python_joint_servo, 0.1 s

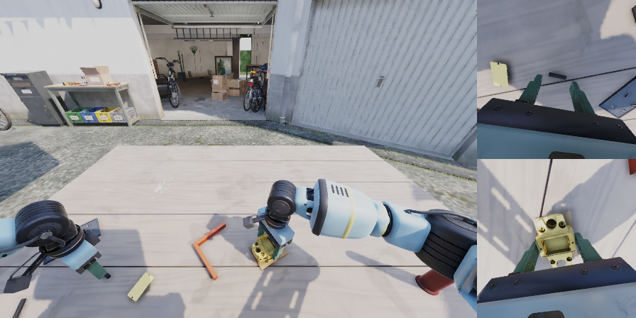R joints 99 30 -87 99 78 -83 -50, 479 -95 45, -5 9 -99, 88 48 0, 68. L joints 105 78 -95 116 -100 76 -166, 405 406 61, -1 0 -100, 43 90 0, 55. Torso joints 400. Base. Camera 205 0 563, 83 0 -56, 0 -100 0
right.servo_j([1.733, 0.515, -1.518, 1.723, 1.365, -1.446, -0.867])
right.gripper.move(0.068)
left.servo_j([1.832, 1.367, -1.654, 2.033, -1.741, 1.330, -2.896])
left.gripper.move(0.055)
torso.move(0.400)
base.move(0.000, 0.000, 0.000)

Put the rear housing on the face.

right.servo_j([1.726, 0.521, -1.518, 1.718, 1.364, -1.437, -0.879])
right.gripper.move(0.050)
left.servo_j([1.832, 1.365, -1.653, 2.032, -1.741, 1.331, -2.895])
